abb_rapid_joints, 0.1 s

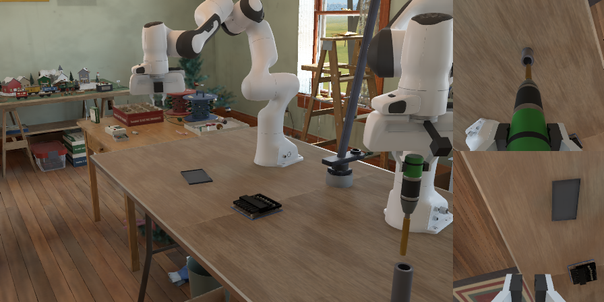R joints -103 30 107 127 -31 66 -52, 561 -390 321, 0 0 -100, -95 30 0, 12. L joints 3 -16 -35 132 -10 62 -146, 450 624 340, 1 -1 -100, 87 -50 1, 35. Camera 1202 1146 635, -50 -82 -30, -85 52 -2
T_ROB_R: MoveAbsJ [-102.9,29.6,106.7,126.9,-31.2,66.0,-52.2], vmax, fine, tool0;
T_ROB_R: g_MoveTo 11.6;
T_ROB_L: MoveAbsJ [2.7,-16.4,-34.8,132.1,-9.9,61.8,-146.0], vmax, fine, tool0;
T_ROB_L: g_MoveTo 34.9;

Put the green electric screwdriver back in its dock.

T_ROB_L: MoveAbsJ [2.8,-14.3,-35.7,132.8,-9.4,59.1,-146.8], vmax, fine, tool0;
T_ROB_L: g_MoveTo 0.0;
